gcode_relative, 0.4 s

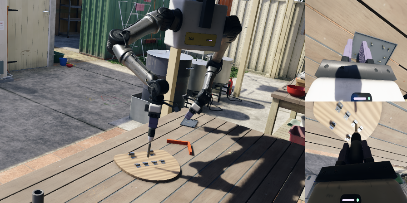R 486 -423 231, 0 0 -100, 87 -49 0, 31. L 3 57 62, -16 -46 -87, -82 55 -14, 22. Base. Camera 1803 -1072 801, -86 41 -30, 39 91 13

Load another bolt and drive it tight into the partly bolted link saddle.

T1 G91 G1 X0.0 Y0.0 Z0.0 A0.0 B0.0 C0.0 S0.0
T2 G91 G1 X-42.5 Y1.3 Z-13.5 A4.5 B5.5 C17.8 S21.8
